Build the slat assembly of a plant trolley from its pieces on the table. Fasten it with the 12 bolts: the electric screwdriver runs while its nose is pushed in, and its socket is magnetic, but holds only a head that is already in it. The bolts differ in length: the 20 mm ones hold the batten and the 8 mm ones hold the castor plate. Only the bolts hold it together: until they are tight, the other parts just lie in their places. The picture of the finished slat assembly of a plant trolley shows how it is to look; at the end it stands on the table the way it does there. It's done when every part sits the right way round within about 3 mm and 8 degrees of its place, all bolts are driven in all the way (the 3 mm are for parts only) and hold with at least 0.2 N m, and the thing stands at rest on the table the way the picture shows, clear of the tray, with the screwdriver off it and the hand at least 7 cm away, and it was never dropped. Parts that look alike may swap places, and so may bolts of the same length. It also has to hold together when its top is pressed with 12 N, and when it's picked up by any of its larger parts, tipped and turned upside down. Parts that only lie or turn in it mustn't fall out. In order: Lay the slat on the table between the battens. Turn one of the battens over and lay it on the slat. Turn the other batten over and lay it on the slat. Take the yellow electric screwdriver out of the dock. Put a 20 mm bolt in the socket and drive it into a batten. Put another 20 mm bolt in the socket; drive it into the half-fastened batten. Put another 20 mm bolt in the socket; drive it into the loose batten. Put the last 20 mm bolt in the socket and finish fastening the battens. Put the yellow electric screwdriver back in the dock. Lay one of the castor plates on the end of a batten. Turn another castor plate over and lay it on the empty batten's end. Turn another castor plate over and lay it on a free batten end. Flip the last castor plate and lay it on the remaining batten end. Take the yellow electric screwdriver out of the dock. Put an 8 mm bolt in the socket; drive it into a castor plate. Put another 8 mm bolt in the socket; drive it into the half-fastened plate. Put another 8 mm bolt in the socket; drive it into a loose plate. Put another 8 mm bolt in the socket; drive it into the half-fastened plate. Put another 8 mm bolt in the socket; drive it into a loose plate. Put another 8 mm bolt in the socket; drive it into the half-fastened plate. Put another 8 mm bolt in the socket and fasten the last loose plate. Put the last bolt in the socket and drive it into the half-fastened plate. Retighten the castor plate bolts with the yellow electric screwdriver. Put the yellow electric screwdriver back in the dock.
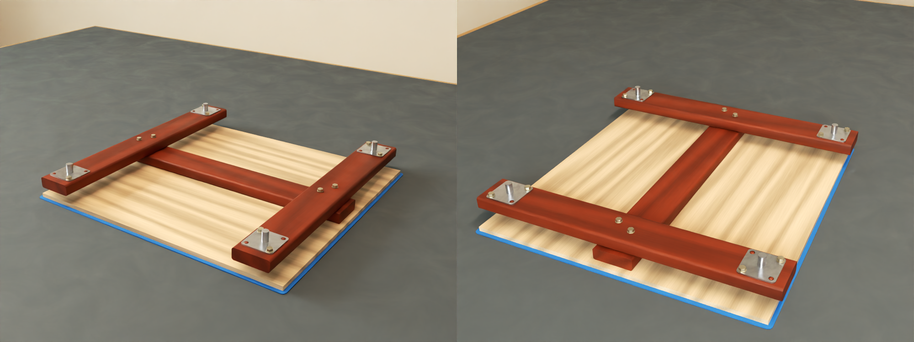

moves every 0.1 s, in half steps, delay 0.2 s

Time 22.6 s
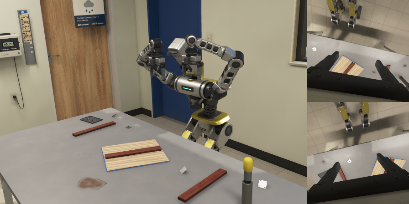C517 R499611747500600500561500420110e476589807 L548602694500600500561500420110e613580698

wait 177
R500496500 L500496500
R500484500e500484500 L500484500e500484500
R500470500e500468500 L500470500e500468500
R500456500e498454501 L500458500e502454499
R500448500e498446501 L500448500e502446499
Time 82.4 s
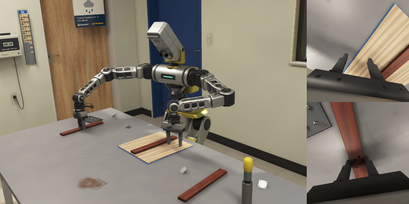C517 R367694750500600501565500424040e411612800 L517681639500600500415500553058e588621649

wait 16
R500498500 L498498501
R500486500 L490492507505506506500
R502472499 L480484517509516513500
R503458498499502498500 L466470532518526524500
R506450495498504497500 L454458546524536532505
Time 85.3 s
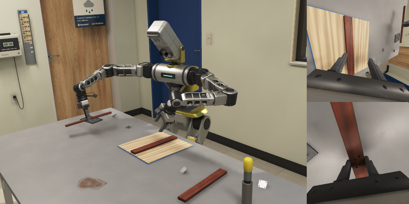C517 R384674738524595480532473409040e412606806 L494659660452577542476442578064e591621650

R584454442490544448500 L446442549506526560500
R582454440490542445500 L448440548505522561500
R584454439493538443500 L450438546505518561500
R585454440495536442500e500506500 L453440544502516558500
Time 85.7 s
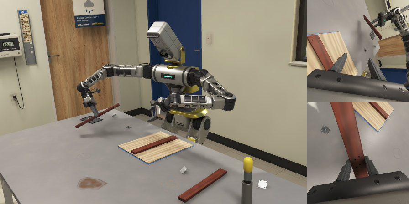C517 R402664725545580460489461409040e412607809 L483646671435550558519437576063e589627650

R587454439498532440500 L463456534501510546500
R585454440500530438500 L476470522501504532500
R584452442501526437500 L490486510502502516500
R582450446503522436500
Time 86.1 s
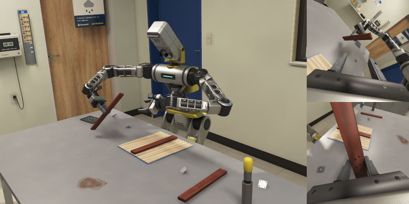C517 R418655714560559446455469416040e412608809 L474636678428525565546448572063e584635652

R580448447505518435500e496516478
R579448445503514433500
R580448444505510432500
R579450445506506434500
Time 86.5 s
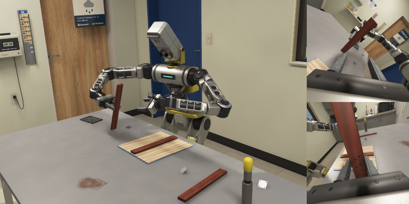C517 R438643700572525435433503426040e412612806 L473634680427519566551451571063e584637652

R576454448506502436500e500536453
R569460455506498441500
R551470468505498456500
R530478480502498472500
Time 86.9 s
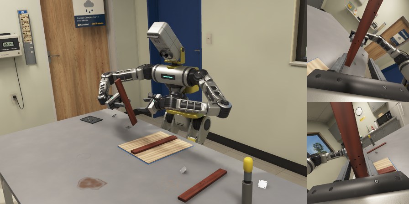C517 R454633689574492433440538429040e411619797 L473634679427520566550451571063e584637652

R513488491
hold
R500500500500500500500
hold
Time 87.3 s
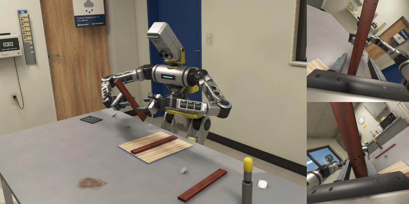C517 R460629685572480434449549429040e412625791 L473634679427520566550451571063e584637652

hold
L498500501
L492502506
L485504513500500500497
L473508524500500500507
L462508533
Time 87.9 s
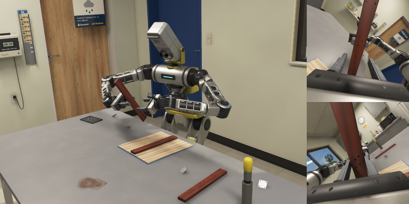C517 R460629685572480434449549429040e412625791 L473634680427520566550451571063e583638652

L462508533
L467508529
L476508522
L482504516500500500503
